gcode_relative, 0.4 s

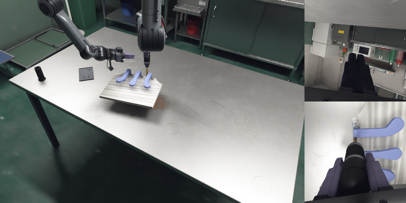R 245 -136 252, 0 1 -100, -97 -25 0, 36. L 323 1 160, 72 -62 -31, 65 76 0, 2. Base. Camera -762 -586 900, 68 28 -68, 39 -92 1

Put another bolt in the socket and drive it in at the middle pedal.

T1 G91 G1 X0.4 Y-0.6 Z-0.8 A0.0 B0.0 C0.0 S0.0
T2 G91 G1 X0.0 Y0.0 Z0.0 A0.0 B0.0 C0.0 S0.2
